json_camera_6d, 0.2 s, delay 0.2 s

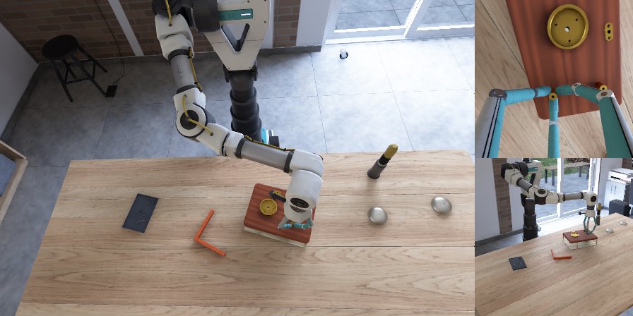R 191 225 948, 8 49 87, 86 -48 19, 8, tips 0 -12 199, 9 5 198, -8 4 198. Base. Camera 1808, -9 -49 -86
{"arm": {"position": [0.191, 0.225, 0.948], "rotation": [-0.512, -0.726, 0.460, 0.855, -0.482, 0.191], "gripper": 0.008, "thumb": [0.000, -0.012, 0.199], "index": [0.009, 0.005, 0.198], "middle": [-0.008, 0.004, 0.198]}, "base": [0.000, 0.000, 0.000]}

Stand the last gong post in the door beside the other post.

{"arm": {"position": [0.199, 0.227, 0.947], "rotation": [-0.512, -0.720, 0.469, 0.855, -0.483, 0.191], "gripper": 0.000, "thumb": [0.000, -0.007, 0.197], "index": [0.003, 0.001, 0.196], "middle": [-0.002, 0.001, 0.196]}, "base": [0.000, 0.000, 0.000]}
